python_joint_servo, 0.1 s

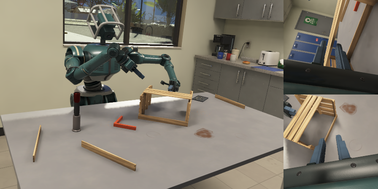R joints 79 17 -40 70 -93 85 -30, 594 -23 301, 19 74 -64, 97 -25 0, 25. L joints 90 87 -118 106 -150 -40 -46, 467 300 154, 63 -78 0, 0 0 -100, 22. Torso joints 289. Base. Camera 1727 -777 589, -80 54 -28, 54 84 8
right.servo_j([1.378, 0.302, -0.701, 1.216, -1.619, 1.488, -0.531])
right.gripper.move(0.025)
left.servo_j([1.563, 1.527, -2.063, 1.856, -2.616, -0.692, -0.801])
left.gripper.move(0.022)
torso.move(0.289)
base.move(0.000, 0.000, 0.000)

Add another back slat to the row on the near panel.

right.servo_j([1.380, 0.405, -0.705, 1.263, -1.655, 1.500, -0.448])
left.servo_j([1.563, 1.588, -2.057, 1.864, -2.665, -0.738, -0.759])
